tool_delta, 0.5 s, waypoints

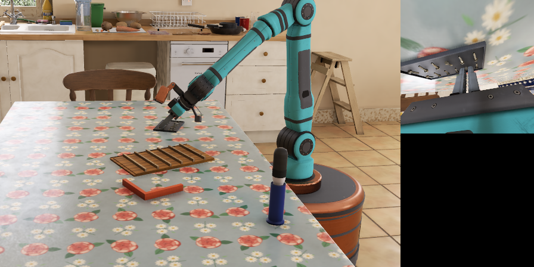R -131 616 2079, -67 73 15, -22 0 -98, 6. Base. Camera 1395, 1 30 95, 100 -3 0

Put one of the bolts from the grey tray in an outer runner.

R478522479504521504499 B500500500
